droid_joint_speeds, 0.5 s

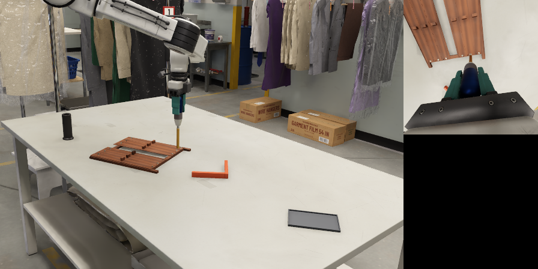R joints 35 70 -102 80 -108 75 -66, 815 86 188, -1 0 -100, 90 43 -1, 34. Torso joints 604. Base. Camera -189 -1248 644, 61 72 -32, 77 -64 3

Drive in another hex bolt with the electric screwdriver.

[-0.02, -0.02, -0.01, -0.02, -0.02, -0.02, 0.01, 1.00, 0.000, 0.000, 0.000, 0.000]
